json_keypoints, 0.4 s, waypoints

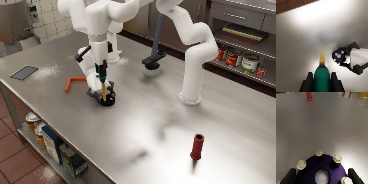R 395 10 23, 14 84 -52, 99 -16 0, 84. L 481 100 274, 0 0 -100, -29 -96 0, 32. Camera 1080 887 861, -59 -55 -59, -68 73 0
{"right": {"points": [378.7, -91.1, 84.7, 344.1, 18.5, 22.5, 446.3, 2.0, 22.8]}, "left": {"points": [481.1, 100.4, 393.5, 473.5, 75.2, 273.6, 488.6, 125.4, 273.5]}}

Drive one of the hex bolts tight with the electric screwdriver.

{"right": {"points": [378.1, -90.7, 84.7, 345.1, 18.6, 22.6, 443.4, 2.9, 22.7]}, "left": {"points": [447.5, 24.5, 358.9, 444.2, 15.0, 238.9, 450.8, 33.9, 238.9]}}
